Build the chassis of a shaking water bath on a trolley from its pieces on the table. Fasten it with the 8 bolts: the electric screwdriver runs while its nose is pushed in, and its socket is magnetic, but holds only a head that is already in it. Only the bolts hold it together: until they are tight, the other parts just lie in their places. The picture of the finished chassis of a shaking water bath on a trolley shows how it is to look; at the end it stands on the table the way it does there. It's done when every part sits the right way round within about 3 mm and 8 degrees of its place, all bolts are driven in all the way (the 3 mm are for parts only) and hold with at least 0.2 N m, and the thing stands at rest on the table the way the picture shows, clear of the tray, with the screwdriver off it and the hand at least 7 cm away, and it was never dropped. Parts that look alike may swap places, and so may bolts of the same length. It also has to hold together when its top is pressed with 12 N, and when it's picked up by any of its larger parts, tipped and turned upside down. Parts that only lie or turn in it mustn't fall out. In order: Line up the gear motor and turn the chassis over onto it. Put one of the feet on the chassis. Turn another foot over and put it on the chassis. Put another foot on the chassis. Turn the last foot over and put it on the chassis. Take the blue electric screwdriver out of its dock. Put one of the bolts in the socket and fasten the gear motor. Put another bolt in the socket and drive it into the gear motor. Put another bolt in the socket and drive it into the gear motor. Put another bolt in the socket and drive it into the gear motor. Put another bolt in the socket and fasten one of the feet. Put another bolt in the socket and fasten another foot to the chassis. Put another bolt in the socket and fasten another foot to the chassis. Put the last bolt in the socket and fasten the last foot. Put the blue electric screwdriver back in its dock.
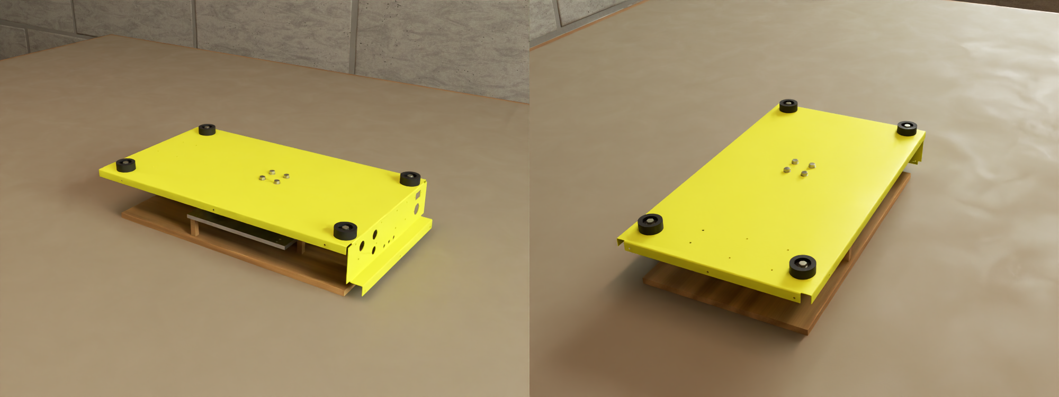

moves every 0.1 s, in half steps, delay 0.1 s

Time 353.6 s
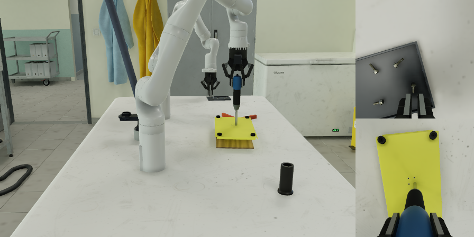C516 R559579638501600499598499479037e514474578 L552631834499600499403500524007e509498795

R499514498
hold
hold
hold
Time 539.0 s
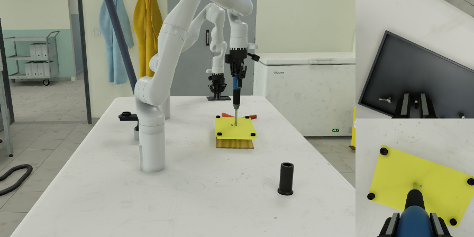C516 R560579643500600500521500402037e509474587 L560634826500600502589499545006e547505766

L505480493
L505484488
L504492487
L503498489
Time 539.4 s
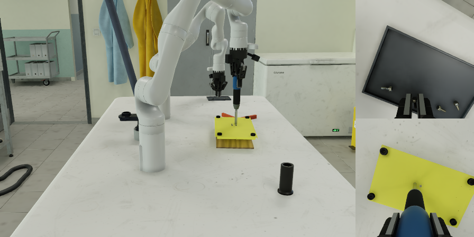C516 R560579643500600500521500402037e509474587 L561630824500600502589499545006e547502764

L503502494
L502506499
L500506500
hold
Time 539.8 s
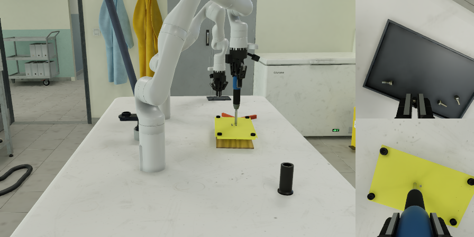C516 R560579643500600500521500402037e509474587 L561631823500600502589499545006e547503763

hold
hold
hold
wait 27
L500494500500502500500
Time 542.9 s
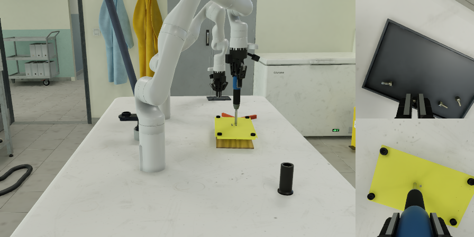C516 R560579643500600500521500402037e509474587 L561631823500600502589499545006e547503763

L500488500500508500540
L501484502500516500540
R499516498 L502484504500526500540
L505482506500538500540
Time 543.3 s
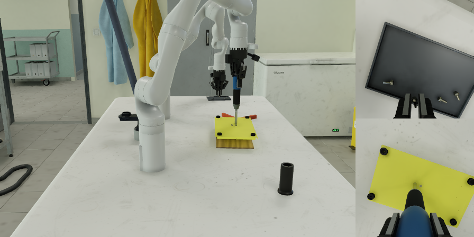C516 R561579643500600500521500402037e509474587 L561628823500600502594499534030e545501764

L506480508500546500530
L504482507500548500500
L503484505500548500500e487490505
L505484506500552500500
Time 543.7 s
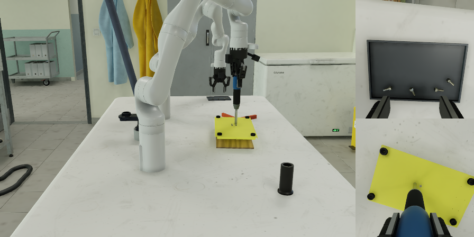C516 R561579643500600500521500402037e509474588 L562624825501600502600499499060e542498765

R498516496 L504486507500554500500
L505484509500552500500
L505482506500550500500
L504482507500548500500
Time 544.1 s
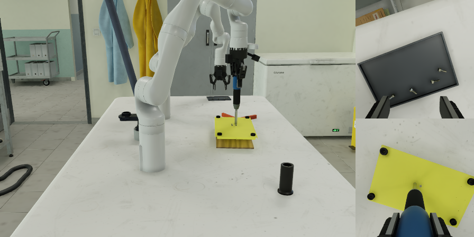C516 R561579643500600500521500402037e509474587 L564620827501600501592500460060e538496767

L502484508500548500500
L507484505500552500500
L508482507500552500500
L507484505499552498500
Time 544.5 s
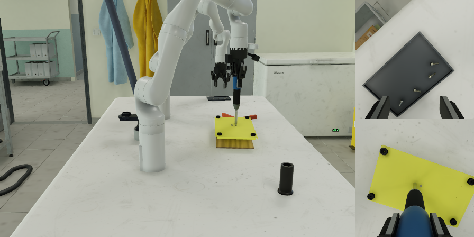C516 R561579643500600500521500402037e509474587 L566617829501600501569500428060e534494770

L503486505500552500500
L503484505500550500500
L505484504500548500500
L503484510500548500500
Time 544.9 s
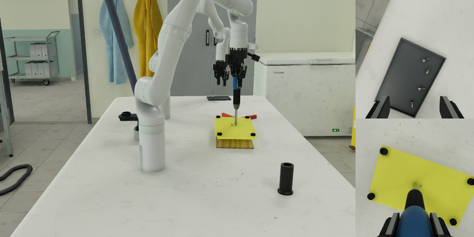C516 R561579643500600500521500402037e509474587 L567613831502600500537500407060e530493772

L506484508500548500500
L503488505498542501500
L504492503498532501500
L502494504500522500500
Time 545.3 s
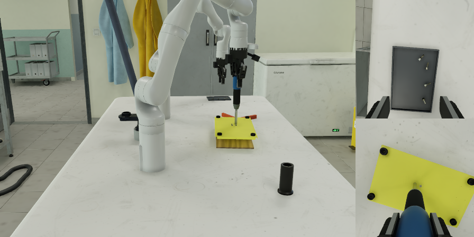C516 R561579643500600500521500402037e509474587 L568610832501600500506500400060e528492775

L502498499500514500500
hold
L500500500
hold
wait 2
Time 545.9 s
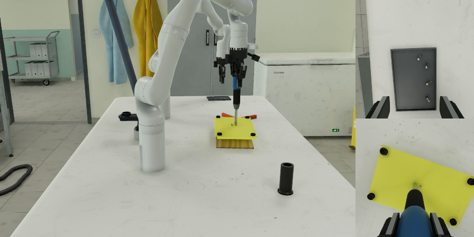C516 R561579643500600500521500402037e509474587 L569610832501600500500500400060e527492775

hold
hold
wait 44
L500500500500500500460
L497502499500498500460
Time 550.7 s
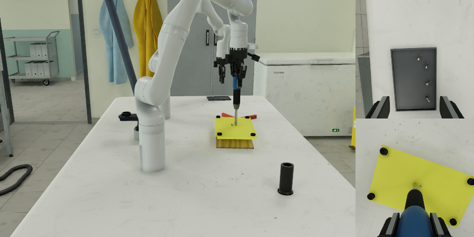C516 R561579643500600500521500402037e509474587 L569610832501600500500500400058e527492775

L491506496500496500460
L482512491500490500474
L476518488500482500500
L468524483500476500500
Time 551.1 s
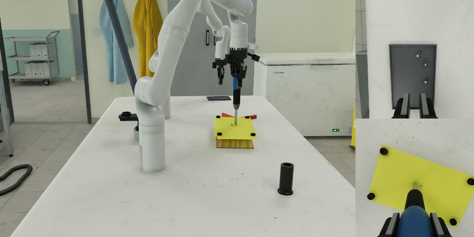C516 R561579643500600500521500402037e509474587 L565613831501600500508499400011e526491774

L465526480500474500500
L461528477500472500500
L459530478500470500500
L462532479500474500500
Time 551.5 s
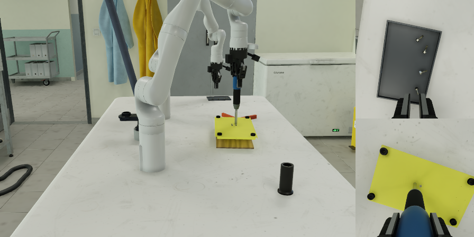C516 R561579643500600500521500402037e509474588 L556619826501600499529499404011e525489772

L468532485502478499500
L477534490502484499500
L481534494500488500500
L489530497
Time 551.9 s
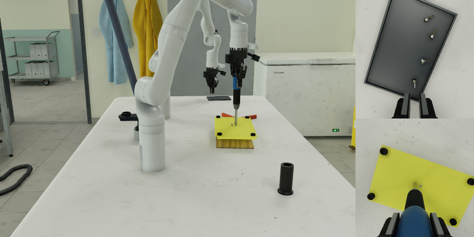C516 R561579643500600500521500402037e509474587 L551626824502600500542499409011e526490773

L496524500500498500500
L499518498
L500512500
L501506502
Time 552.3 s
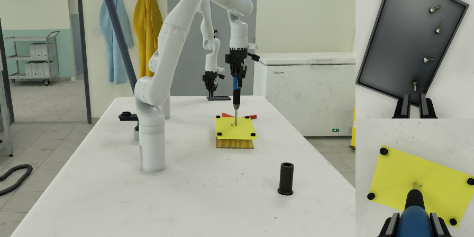C516 R561579643500600500521500402037e509474587 L550630824502600500542499409011e527492775

hold
hold
hold
hold
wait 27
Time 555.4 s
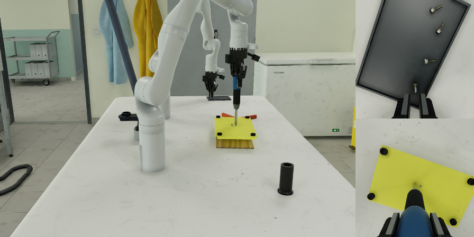C516 R561579643500600500521500402037e509474587 L550631824502600500542499409011e527492775

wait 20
L502500499
L505502502
L512504505500498500500
L515506508
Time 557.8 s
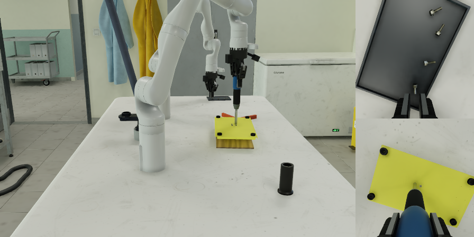C516 R561579643500600500521500402037e509474587 L551631824502600500543499410011e527493775

L519506510500498500500
L518508509500496500500
L513510504
L505512502
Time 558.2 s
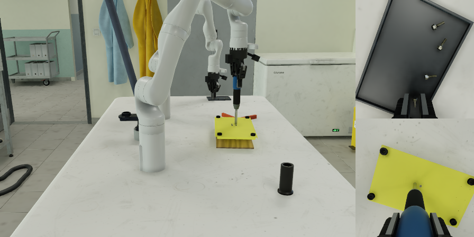C516 R561579643500600500521500402037e509474587 L555633826502600500545499411011e530495776

L503510501
L500508500
hold
hold
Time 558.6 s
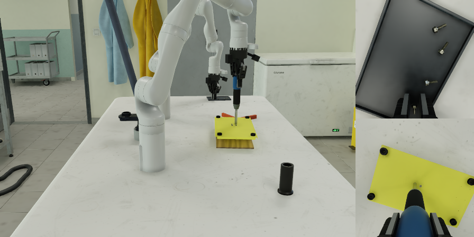C516 R561579643500600500521500402037e509474587 L555634826502600500545499411011e531496777

L500500500500500500497
hold
hold
L500500500500500500497
hold
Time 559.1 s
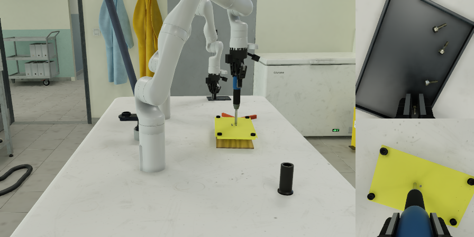C516 R561579643500600500521500402037e509474587 L555634826502600500545499411007e531496777

hold
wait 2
L499498503
L499498507
L501500511
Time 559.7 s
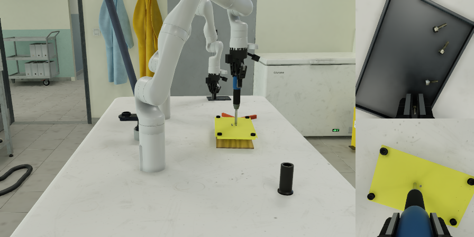C516 R561579643500600500521500402037e509474587 L555634826502600500545499411006e530496777

L500504509
L502504504
hold
L502502499500500500505
